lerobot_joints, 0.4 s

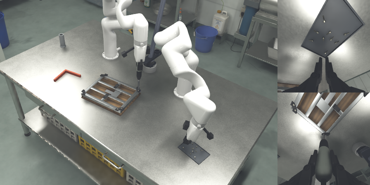R joints 53 6 12 107 -1 67 107, 279 123 1005, 1 0 -100, -66 -75 -1, 31. L joints 28 39 -73 124 58 64 39, 439 585 830, 10 -20 -98, 89 46 -1, 8. Camera 1370 960 1989, -60 -46 -66, -63 78 3
{"right_j1.pos": 53.1, "right_j2.pos": 5.7, "right_j3.pos": 11.5, "right_j4.pos": 107.5, "right_j5.pos": -1.3, "right_j6.pos": 66.8, "right_j7.pos": 106.8, "right_grip.pos": 35, "left_j1.pos": 28.1, "left_j2.pos": 39.5, "left_j3.pos": -72.9, "left_j4.pos": 124.1, "left_j5.pos": 58.0, "left_j6.pos": 63.9, "left_j7.pos": 38.6, "left_grip.pos": 9}

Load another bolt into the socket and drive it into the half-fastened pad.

{"right_j1.pos": 53.1, "right_j2.pos": 5.6, "right_j3.pos": 11.5, "right_j4.pos": 107.4, "right_j5.pos": -1.3, "right_j6.pos": 66.8, "right_j7.pos": 106.9, "right_grip.pos": 0, "left_j1.pos": 27.4, "left_j2.pos": 40.5, "left_j3.pos": -71.4, "left_j4.pos": 124.6, "left_j5.pos": 59.5, "left_j6.pos": 62.3, "left_j7.pos": 38.1, "left_grip.pos": 10}
